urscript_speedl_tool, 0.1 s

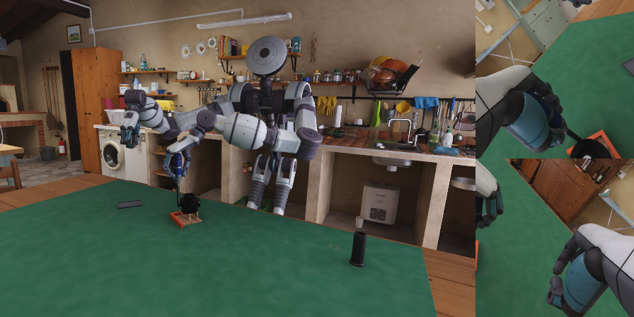R -473 225 1222, -1 100 0, -6 0 -100, 0, tips 24 46 134, 27 71 136, 8 54 93. L -247 308 1127, -3 100 -1, 86 3 52, 26, tips 20 -34 153, 34 -79 154, 9 -82 154. Base. Camera 531, 1 21 98, 100 -2 0

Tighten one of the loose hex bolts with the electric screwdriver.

speedl(in_tool([0.000, 0.000, 0.000, 0.00, 0.00, 0.00]), a=5) # right
rq_move(255) # right
set_thumb([0.000, 0.000, 0.000]) # right
set_index([0.000, 0.000, 0.000]) # right
set_middle([0.000, 0.000, 0.000]) # right
speedl(in_tool([0.000, 0.000, 0.000, 0.00, 0.00, 0.00]), a=5) # left
rq_move(231) # left
set_thumb([0.000, 0.000, 0.000]) # left
set_index([0.000, 0.000, 0.000]) # left
set_middle([0.000, 0.000, 0.000]) # left
set_base([0.000, 0.000, 0.00])
